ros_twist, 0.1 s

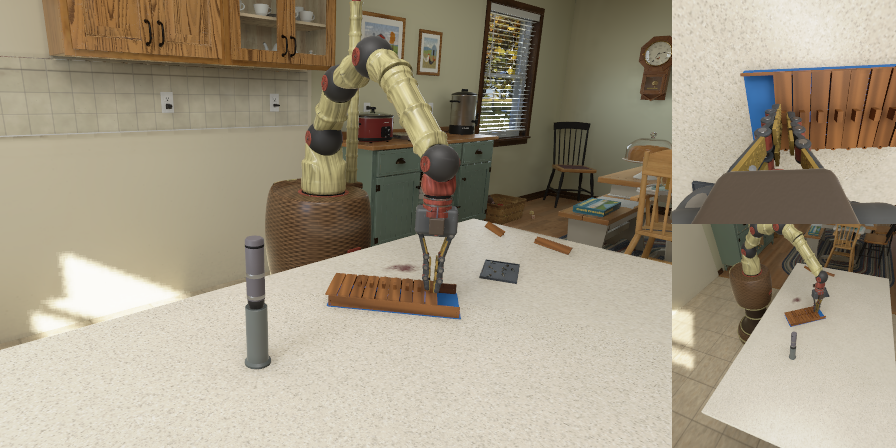R 693 -217 54, 1 0 -100, -79 -62 -1, 7. Base. Camera 1307 -1064 474, -72 64 -27, 66 75 2

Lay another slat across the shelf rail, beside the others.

twist: {linear: {x: 0.000, y: 0.000, z: 0.000}, angular: {x: 0.00, y: 0.00, z: 0.00}}
gripper: {position: 0.014}
cmd_vel: {linear: {x: 0.000, y: 0.000}, angular: {z: 0.00}}
